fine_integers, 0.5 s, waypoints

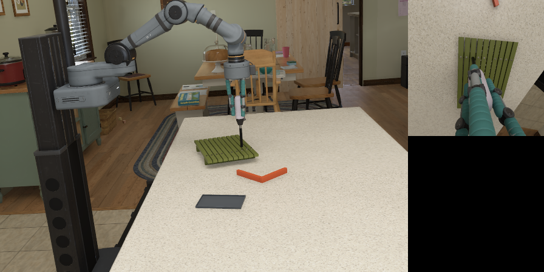R 675 -41 199, 0 0 -100, -45 -89 0, 33. Base. Camera 703 -1901 631, -9 96 -27, 99 7 -8
67458,-4143,19895,30521,-7304,-50,3335,0,0,0

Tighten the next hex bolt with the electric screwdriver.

67645,-4761,20406,30522,-7307,-61,0,-16,11,0
